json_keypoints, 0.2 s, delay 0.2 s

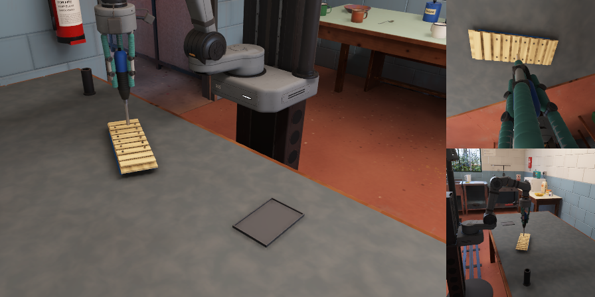R 507 -43 215, -1 0 -100, 42 -91 0, 34. Base. Camera 1081 915 612, -62 -61 -49, -71 71 1
{"arm": {"points": [508.0, -42.4, 334.9, 495.8, -17.9, 214.9, 518.8, -67.3, 214.9]}, "base": [0.0, 0.0, 0.000]}

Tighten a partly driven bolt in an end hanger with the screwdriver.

{"arm": {"points": [514.5, -2.0, 321.1, 506.1, 16.7, 201.1, 522.6, -20.2, 201.1]}}
